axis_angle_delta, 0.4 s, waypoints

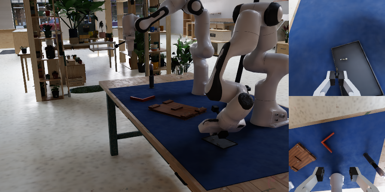R 591 -454 330, 0 0 -100, -17 -99 0, 50. L 465 512 59, 8 -68 -73, -99 2 -13, 6. Camera 1180 1678 610, -30 -92 -26, -95 32 -3

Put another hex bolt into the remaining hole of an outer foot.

right position: 0.0 0.0 0.0
left position: 4.9 -7.6 2.7; rotation: 0.10 -0.54 -0.84 24.4; gripper: 0.0
